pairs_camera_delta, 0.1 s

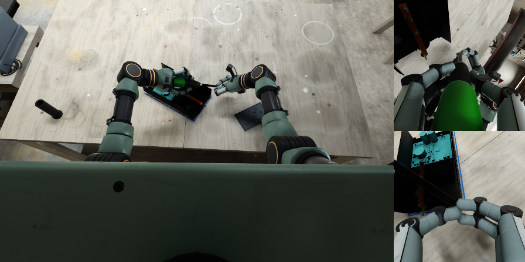R 93 -196 864, -60 -3 80, 60 -69 42, 0, tips 0 -5 128, 12 4 129, -12 4 130. L -32 -191 766, 79 -5 61, 37 -77 -53, 20, tips 0 21 145, 12 -14 146, -12 -17 146. Base. Camera 830, 0 -36 -93

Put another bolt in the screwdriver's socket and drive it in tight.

R: position x=-1 y=+0 z=-1 thumb thumb_x=+0 thumb_y=+1 thumb_z=-1 index index_x=+0 index_y=-1 index_z=+0 middle middle_x=+0 middle_y=-2 middle_z=-1 | L: position x=+0 y=+0 z=-1 rotation rx=-0.6 ry=+0.3 rz=-0.6 grip=-15 thumb thumb_x=+0 thumb_y=-31 thumb_z=-15 index index_x=+0 index_y=+24 index_z=-12 middle middle_x=+0 middle_y=+28 middle_z=-14 | base forward=+0 left=+0 turn_left=+0.0
